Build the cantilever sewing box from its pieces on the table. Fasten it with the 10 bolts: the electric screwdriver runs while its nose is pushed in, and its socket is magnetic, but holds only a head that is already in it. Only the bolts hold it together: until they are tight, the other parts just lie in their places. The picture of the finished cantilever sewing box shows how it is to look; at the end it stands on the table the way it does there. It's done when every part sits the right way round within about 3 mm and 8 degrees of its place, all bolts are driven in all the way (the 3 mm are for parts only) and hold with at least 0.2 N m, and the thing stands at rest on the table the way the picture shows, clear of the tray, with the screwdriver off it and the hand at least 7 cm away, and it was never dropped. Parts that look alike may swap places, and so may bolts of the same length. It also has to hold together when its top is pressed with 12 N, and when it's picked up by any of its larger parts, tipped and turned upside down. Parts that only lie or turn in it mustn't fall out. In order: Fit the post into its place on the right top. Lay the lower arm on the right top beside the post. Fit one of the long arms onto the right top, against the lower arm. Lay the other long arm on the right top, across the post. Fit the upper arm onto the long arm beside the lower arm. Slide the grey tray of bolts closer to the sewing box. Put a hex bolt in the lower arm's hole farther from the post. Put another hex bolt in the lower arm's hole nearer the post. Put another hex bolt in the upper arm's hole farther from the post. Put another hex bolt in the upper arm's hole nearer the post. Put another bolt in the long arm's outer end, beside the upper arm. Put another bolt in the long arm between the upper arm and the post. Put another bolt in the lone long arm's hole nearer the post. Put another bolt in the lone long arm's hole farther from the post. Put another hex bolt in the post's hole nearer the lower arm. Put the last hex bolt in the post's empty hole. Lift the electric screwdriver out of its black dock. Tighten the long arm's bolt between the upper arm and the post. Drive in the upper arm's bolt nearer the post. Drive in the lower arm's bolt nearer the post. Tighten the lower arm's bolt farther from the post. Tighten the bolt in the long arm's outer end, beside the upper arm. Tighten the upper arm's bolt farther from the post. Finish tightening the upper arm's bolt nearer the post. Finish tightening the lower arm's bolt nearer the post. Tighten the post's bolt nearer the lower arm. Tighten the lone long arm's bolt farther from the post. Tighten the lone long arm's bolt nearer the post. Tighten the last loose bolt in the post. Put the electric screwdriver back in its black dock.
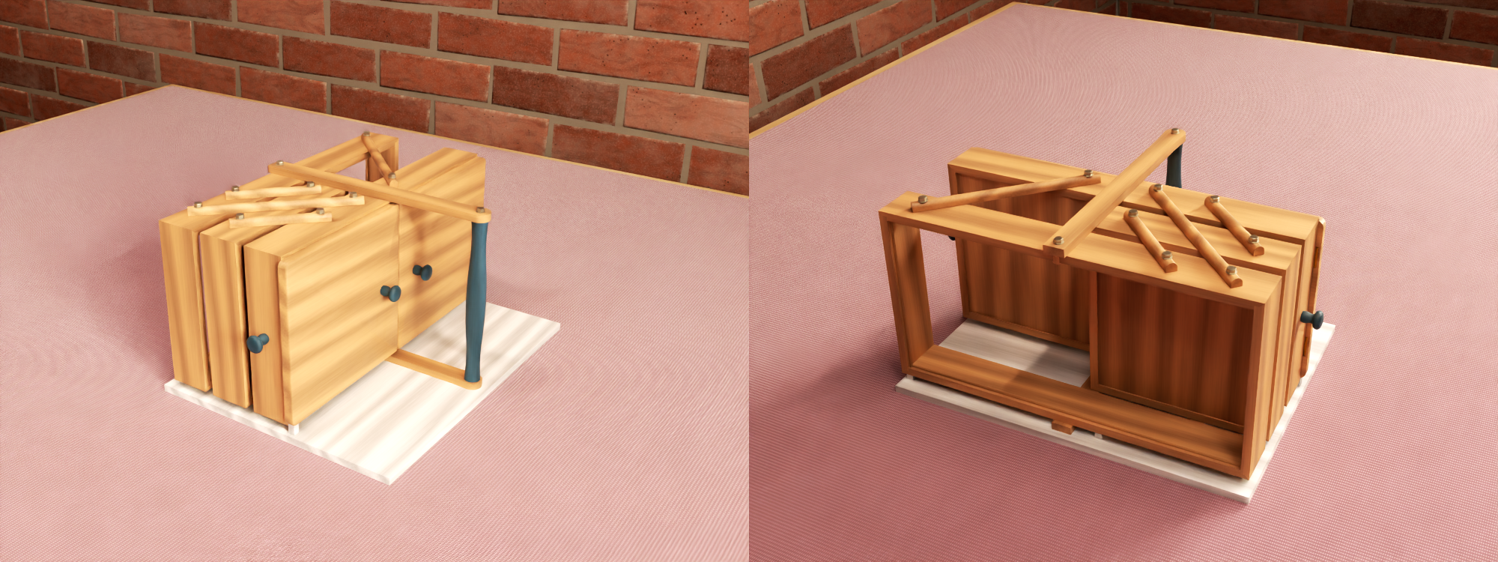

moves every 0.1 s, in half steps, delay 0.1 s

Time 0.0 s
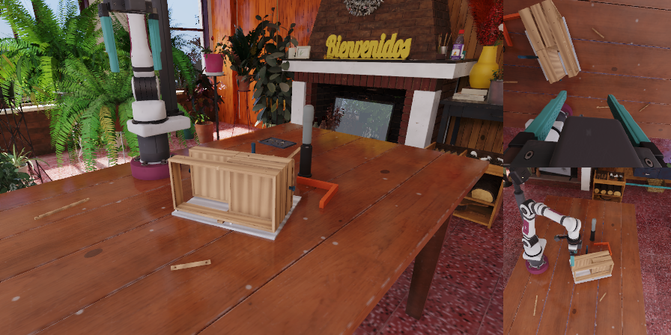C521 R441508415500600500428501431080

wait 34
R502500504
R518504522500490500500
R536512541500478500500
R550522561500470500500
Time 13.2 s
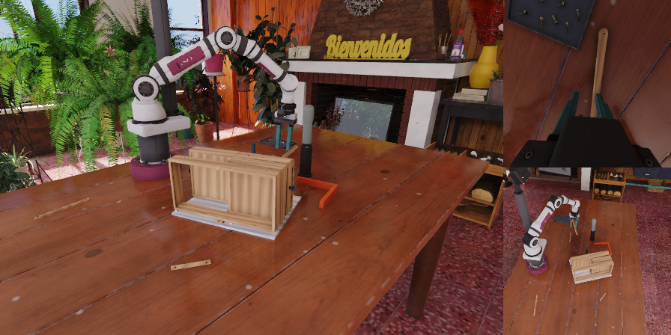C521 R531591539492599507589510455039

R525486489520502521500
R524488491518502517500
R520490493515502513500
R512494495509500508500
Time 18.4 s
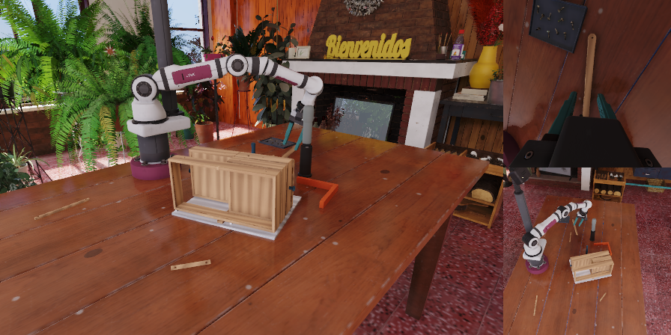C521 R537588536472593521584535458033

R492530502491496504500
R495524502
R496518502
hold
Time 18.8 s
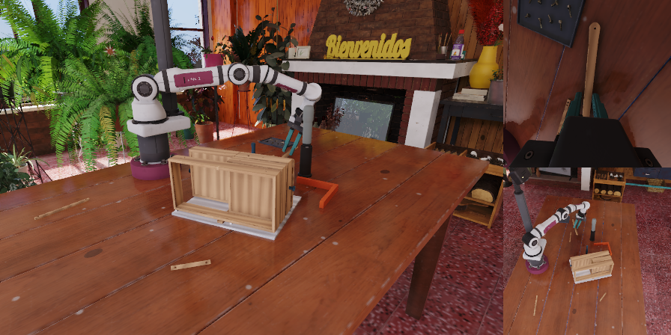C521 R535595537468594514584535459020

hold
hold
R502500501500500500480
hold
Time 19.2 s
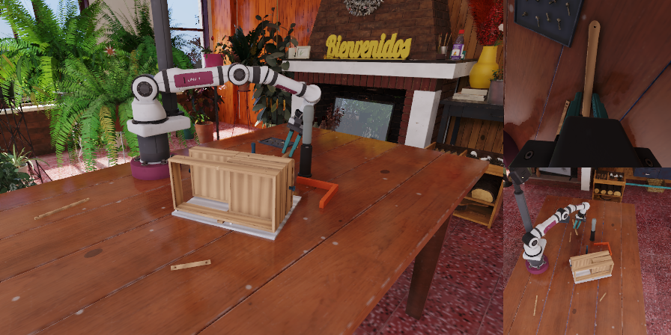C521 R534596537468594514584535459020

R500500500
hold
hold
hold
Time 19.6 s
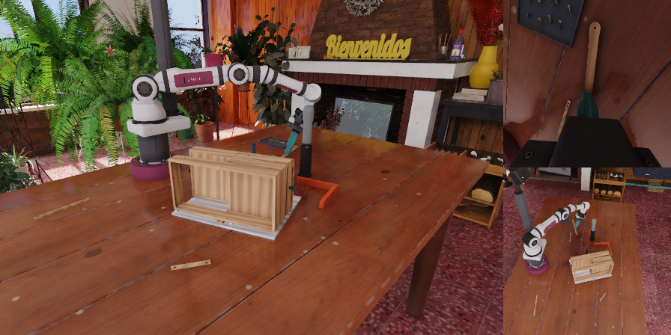C521 R534595537468594514584535459000

hold
hold
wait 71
R500496500
R500490500500500500540
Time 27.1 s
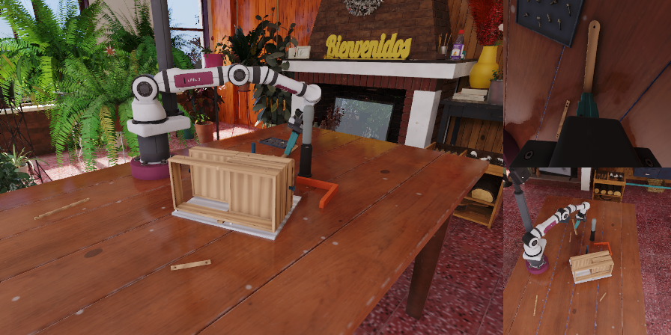C521 R534595537468594514584535459000

R504482500505502498500
R508476498509504496500
R510472499511504493500
R510472499511504493500
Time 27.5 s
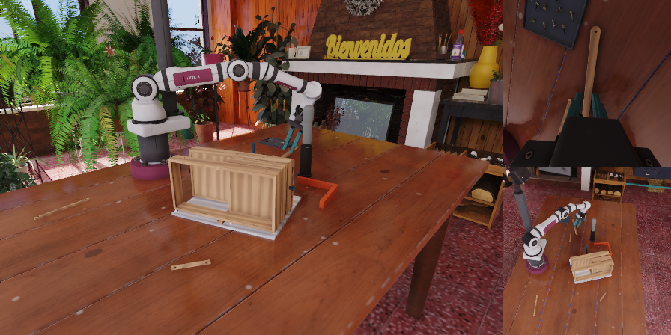C521 R535591537470594519584535459026

R507482499507504495500
hold
hold
hold
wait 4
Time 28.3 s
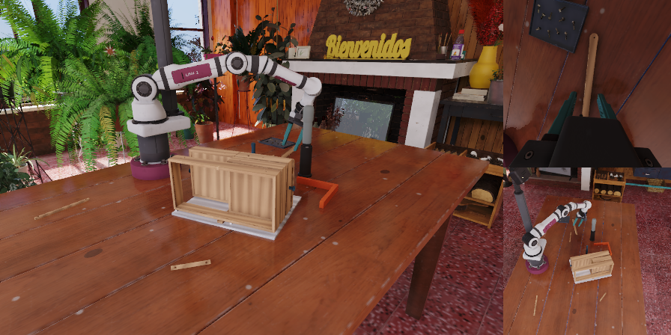C521 R537588537473594523585534459040

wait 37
R498504499496498502483
R493516501490498506500
R489528503487498506500
R489530503490498506500
R493528501
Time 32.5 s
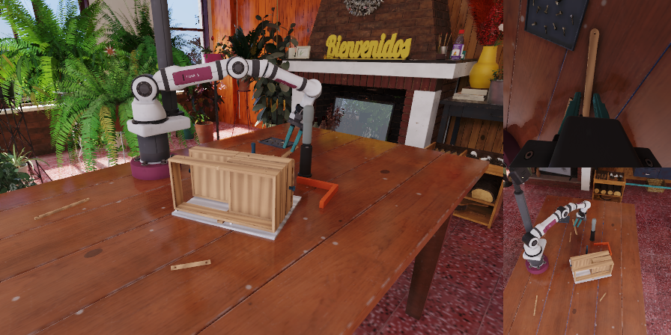C521 R535591537470594518584535458023

R496522500497500501500
R497516501
hold
hold
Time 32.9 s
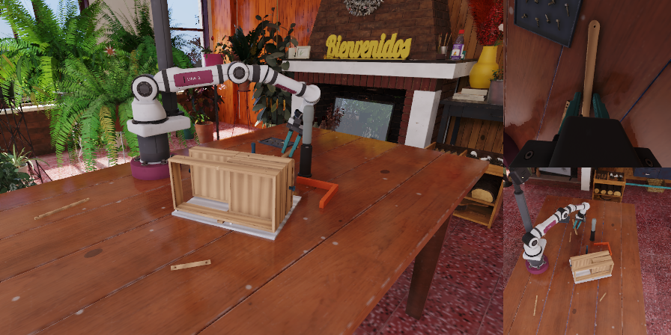C521 R534596537469594515584535457023

R499504502500500500477
hold
hold
hold
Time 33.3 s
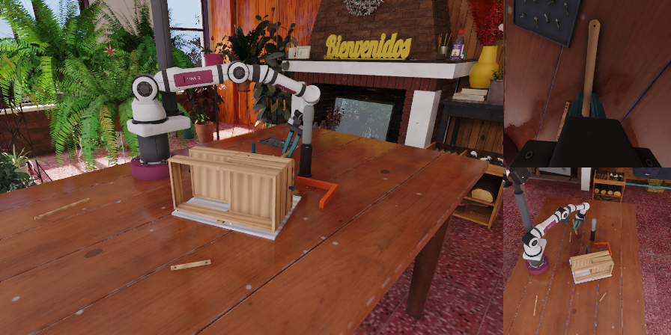C521 R534596537469594515584534457014

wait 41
R500496500
R500478500
R499456497
R498430492
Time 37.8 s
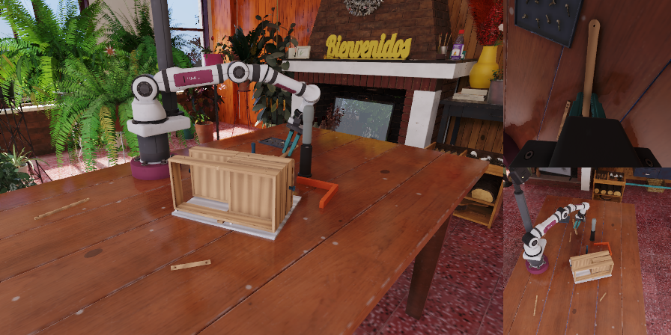C521 R534595537469594515584534457014

R493414484
R488406472498498499500
R482408460497498498500
R477412448497500498500
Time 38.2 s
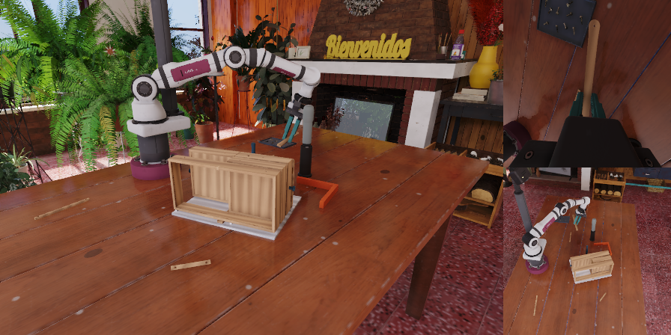C521 R533578534470594515584533457014

R473420439497500498500
R469430429497498498500
R465440420495498497500
R463448415496498495500
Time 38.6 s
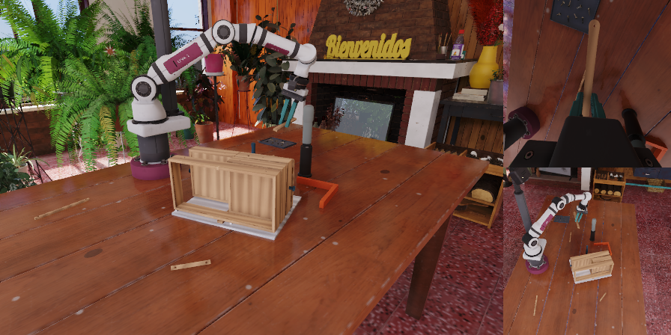C521 R528562522474596513585529457014

R464454410496498495500
R460460408494498494500
R459466406494498494500
R459472406494498494500
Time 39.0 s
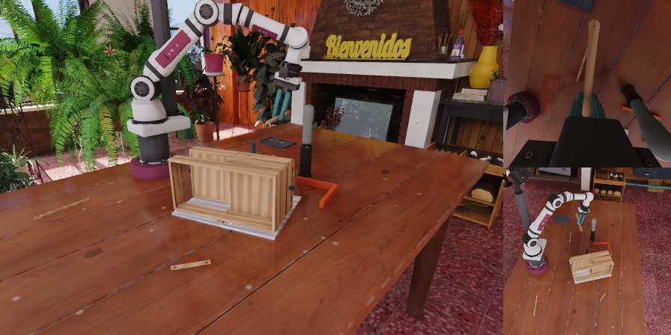C521 R521552504479597511587524457014

R460478404496500495500
R459484403494500494500
R460486401494498494500
R458490400494498494500
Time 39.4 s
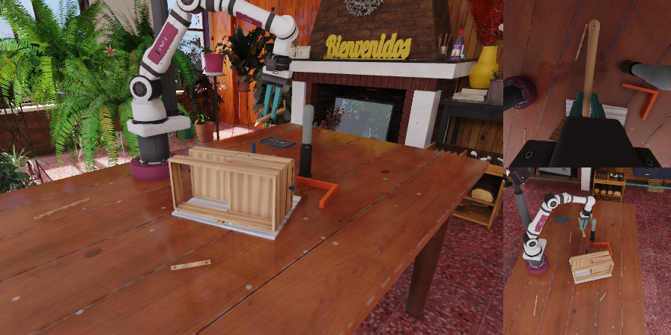C521 R512547484484598509588518457014

R458496400494498494500
R460500401494498494500
R460502401492498493500
R457506402492500493500
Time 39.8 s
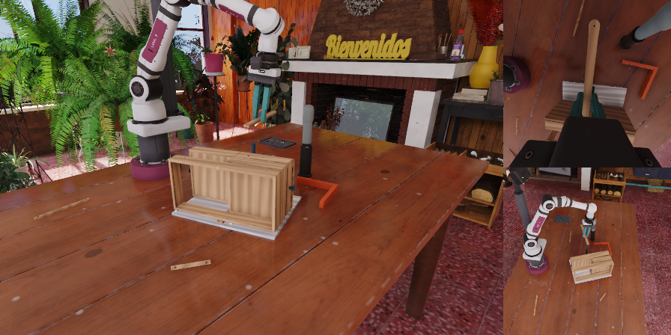C521 R504546464489599506590513458014

R456510404494500494500
R459516403495498493500
R461522407495498493500
R464528410494498494500
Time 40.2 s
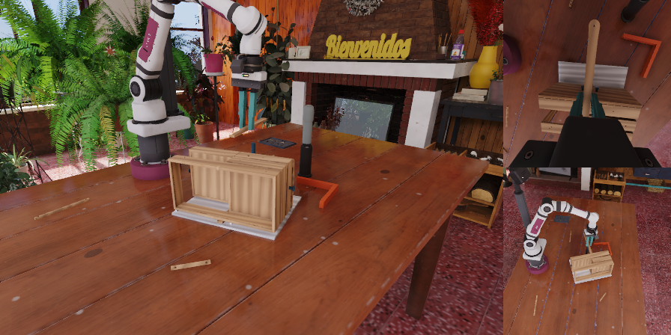C521 R495548444494600503591506458014

R468532422494500494500
R477534443
R487532467497500498500
R495520485
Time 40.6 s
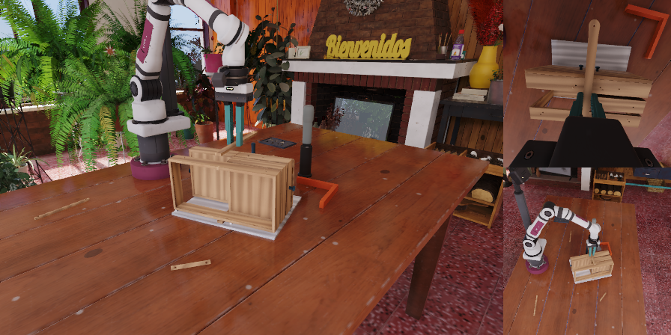C521 R489554429499600501591502458014

hold
hold
hold
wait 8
R502504501
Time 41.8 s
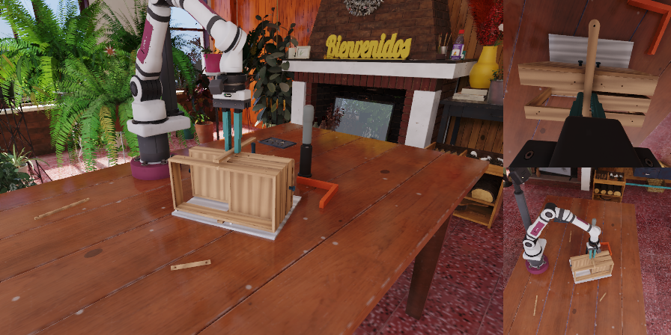C521 R488557427499600500591501458014

R503508502
R502512504
R501512503
R500508500
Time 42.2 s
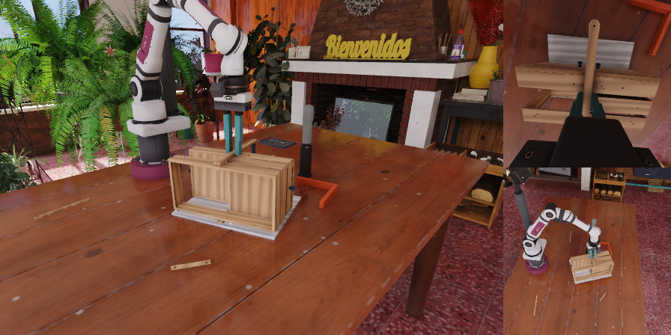C521 R489558427499600500591501458014

hold
hold
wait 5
R497504501
hold
